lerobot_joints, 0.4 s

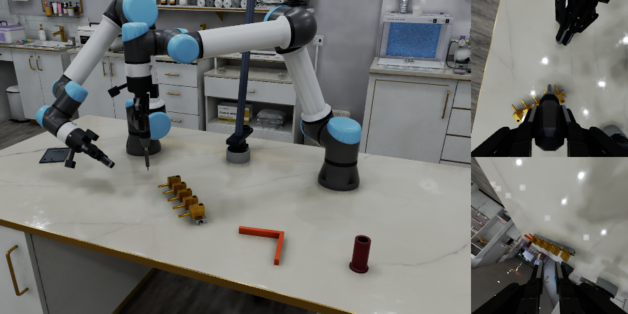R joints -38 3 135 90 42 -4, 435 -315 115, 5 89 -45, -81 -23 -54, 17. L joints 47 25 70 95 90 -22, 422 -162 270, 0 0 -100, -93 -37 0, 34. Camera 1453 545 674, -86 -33 -39, -36 93 1
{"right_j1.pos": -37.6, "right_j2.pos": 3.2, "right_j3.pos": 134.6, "right_j4.pos": 89.7, "right_j5.pos": 42.5, "right_j6.pos": -3.7, "right_grip.pos": 20, "left_j1.pos": 46.9, "left_j2.pos": 25.4, "left_j3.pos": 70.0, "left_j4.pos": 95.4, "left_j5.pos": 90.0, "left_j6.pos": -21.5, "left_grip.pos": 40}

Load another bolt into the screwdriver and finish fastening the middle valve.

{"right_j1.pos": -41.7, "right_j2.pos": 1.3, "right_j3.pos": 133.3, "right_j4.pos": 90.5, "right_j5.pos": 46.7, "right_j6.pos": -19.1, "right_grip.pos": 20, "left_j1.pos": 45.2, "left_j2.pos": 22.7, "left_j3.pos": 74.4, "left_j4.pos": 97.1, "left_j5.pos": 89.9, "left_j6.pos": -18.1, "left_grip.pos": 0}
